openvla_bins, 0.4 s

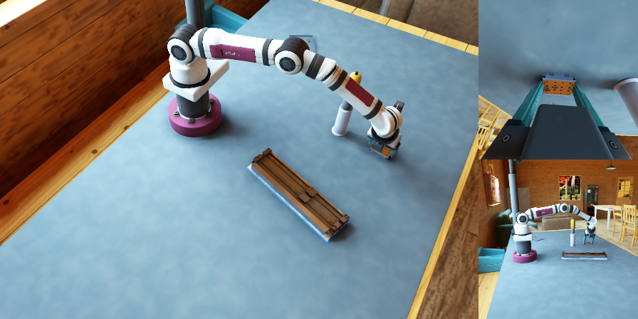R 434 -35 1195, 30 25 92, -77 -51 38, 59. Camera 946, 0 -61 -80

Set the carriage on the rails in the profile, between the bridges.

109 123 108 128 118 114 157
